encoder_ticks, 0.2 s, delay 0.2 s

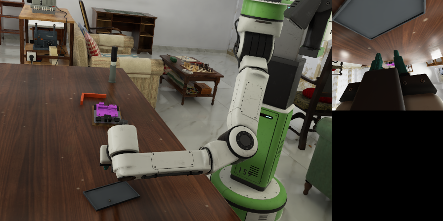R joints -28 47 73 72 -87 -93 -86, 746 -226 77, -45 -51 -74, 75 -66 0, 32. Torso joints 429. Base. Camera 1428 366 629, -79 -49 -36, -57 81 13
1727,2588,2876,2863,1056,992,1068,32,429,0,0,2048

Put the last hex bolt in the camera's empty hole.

1733,2560,2777,2613,941,984,1223,32,429,0,0,2048
